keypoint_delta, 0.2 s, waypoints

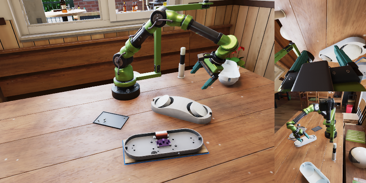R 287 408 837, -38 86 33, 35 47 -81, 92. Camera 556, -2 49 87, 100 5 0

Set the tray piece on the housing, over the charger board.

R503512458517514499472491475
